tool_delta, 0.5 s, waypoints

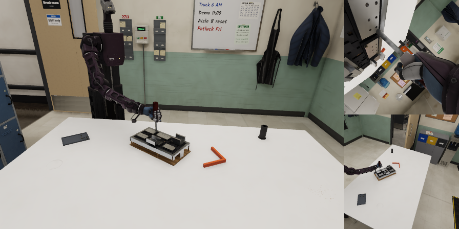R -56 504 1061, 57 9 -81, 80 15 58, 0, tips 30 53 86, 16 29 60, 5 27 60, -8 24 57, -18 24 56. Base. Camera 671, 1 41 91, 100 -2 0

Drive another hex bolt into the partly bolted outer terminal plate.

R503499499500499500500t499502499i500509485m500511490r499512489l499511481 B500500500
